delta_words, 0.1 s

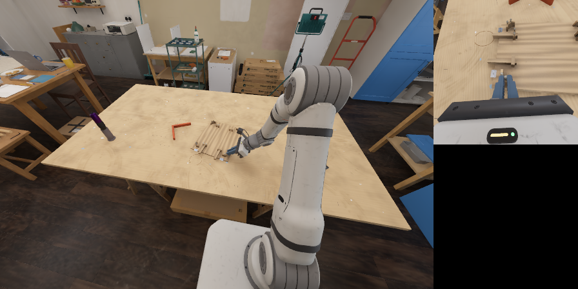R 70 631 512, -68 71 18, 27 1 96, 6. Base. Head 10 48. Camera 675, 0 74 67, 100 0 0

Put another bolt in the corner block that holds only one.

R down 3 open 14 B500500500
